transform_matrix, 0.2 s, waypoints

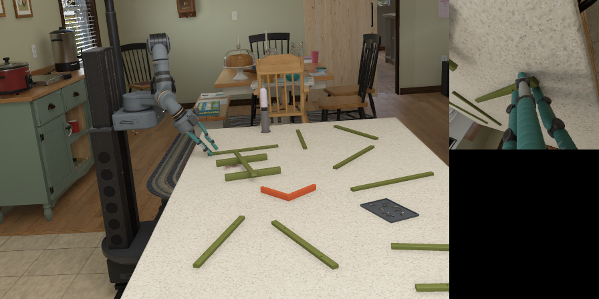R 436 -306 22, 56 13 -82, -80 -18 -57, 29. Base. Camera 715 -2474 631, -10 96 -27, 99 8 -8
matrix: 0.225 -0.799 0.557 0.436 -0.974 -0.183 0.131 -0.306 -0.003 -0.573 -0.820 0.022; gripper: 0.029
base: 0.000 0.000 0.000

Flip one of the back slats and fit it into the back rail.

matrix: 0.226 -0.799 0.557 0.436 -0.974 -0.183 0.132 -0.306 -0.003 -0.573 -0.820 0.021; gripper: 0.025
